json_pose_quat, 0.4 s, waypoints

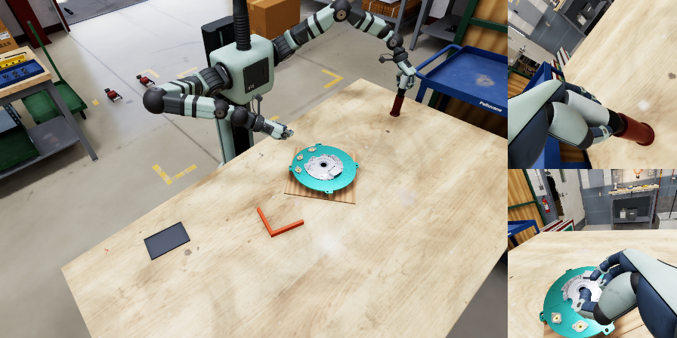R 466 -126 223, 5 83 -55, 100 -6 -1, 8, tips 15 25 90, 15 54 91, 6 36 62, -9 34 55. L 551 526 156, 3 -4 -100, -100 -2 -3, 27, tips 13 -20 104, 20 -59 105, 6 -59 105, -9 -36 47. Base. Camera 1125 -783 983, -56 41 -72, 64 76 -7
{"right": {"position": [0.466, -0.126, 0.223], "rotation": [0.328, -0.641, -0.603, -0.344], "gripper": 0.008, "thumb": [0.015, 0.025, 0.090], "index": [0.015, 0.054, 0.091], "middle": [0.006, 0.036, 0.062], "ring": [-0.009, 0.034, 0.055]}, "left": {"position": [0.551, 0.526, 0.156], "rotation": [0.001, 0.712, -0.701, 0.025], "gripper": 0.027, "thumb": [0.013, -0.020, 0.104], "index": [0.020, -0.059, 0.105], "middle": [0.006, -0.059, 0.105], "ring": [-0.009, -0.036, 0.047]}, "base": [0.000, 0.000, 0.000]}

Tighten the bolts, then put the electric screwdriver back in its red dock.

{"right": {"position": [0.466, -0.127, 0.223], "index": [0.015, 0.054, 0.092]}, "left": {"position": [0.551, 0.525, 0.154], "rotation": [0.001, 0.712, -0.701, 0.026], "gripper": 0.012, "thumb": [0.014, -0.039, 0.098], "index": [0.019, -0.050, 0.103], "middle": [0.005, -0.049, 0.101]}}
